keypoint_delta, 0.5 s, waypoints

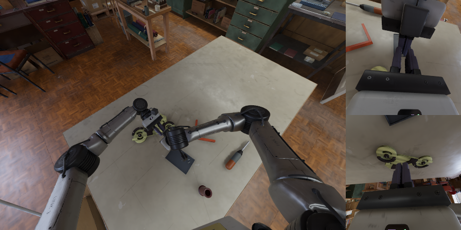R -26 599 176, -25 93 27, -70 2 -72, 2. L -56 573 205, 66 36 -66, -70 0 -71, 13. Base. Head -16 62. Camera 732, 0 88 47, 100 0 0

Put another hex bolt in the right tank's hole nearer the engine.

R500500500497500496503500503 L506503494500500500500499500 B500500500
